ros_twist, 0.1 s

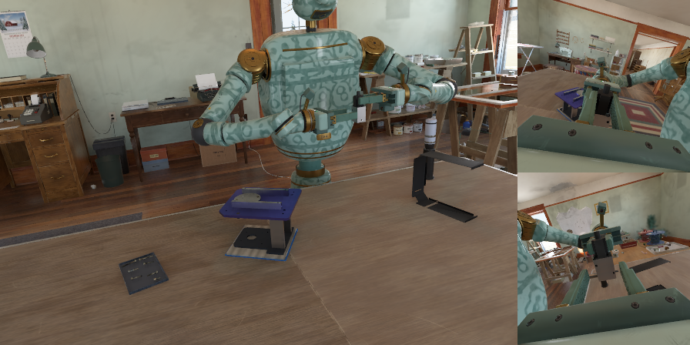R 399 -31 300, 0 100 0, 100 0 0, 54. L 401 8 338, 0 -100 0, -100 0 0, 24. Base. Camera 1406 -572 537, -91 22 -34, 27 96 -9

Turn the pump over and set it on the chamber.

right_twist: {linear: {x: -0.001, y: 0.056, z: 0.002}, angular: {x: 0.01, y: 0.04, z: 0.00}}
right_gripper: {position: 0.054}
left_twist: {linear: {x: 0.000, y: 0.000, z: 0.000}, angular: {x: 0.00, y: 0.00, z: 0.00}}
left_gripper: {position: 0.000}
cmd_vel: {linear: {x: 0.000, y: 0.000}, angular: {z: 0.00}}
